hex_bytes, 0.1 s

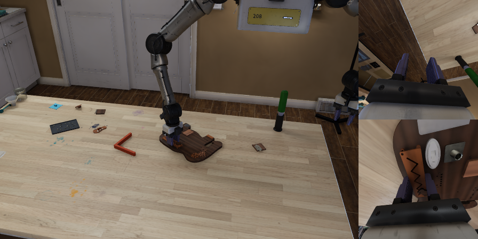R -36 989 1362, 0 100 -1, 72 0 69, 31. L 687 739 1170, 0 100 0, -71 0 70, 42. Base. Camera 1780, 0 53 85, 100 0 0

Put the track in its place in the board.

80180180A800800800FFF8008008008008008008CB800800800
